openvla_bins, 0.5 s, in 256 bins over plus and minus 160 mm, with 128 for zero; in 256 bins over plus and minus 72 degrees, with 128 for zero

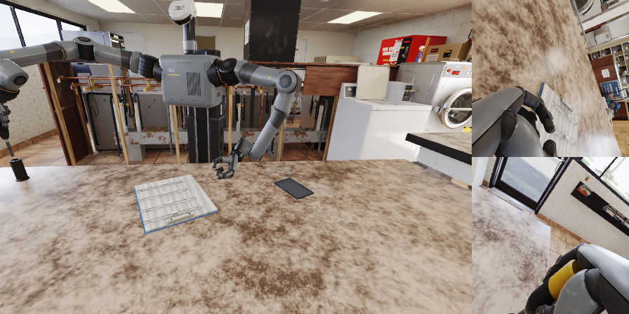R -941 -133 871, -6 93 36, -98 -12 15, 27, tips 17 27 123, 26 71 124, 6 69 124, -14 42 56. L -94 51 896, -90 11 -43, -31 -84 45, 1, tips 17 -34 108, 25 -59 109, 6 -44 75, -13 -40 66. Base. Camera 1245, 2 -92 -38

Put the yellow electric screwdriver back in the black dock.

129 138 135 128 128 128 30 128 128 128 128 128 128 128 128 128 128 128 128 128 128 128 128 128 128 2 128 128 128 128 128 128 128 128 128 128 128 128 128 128 128
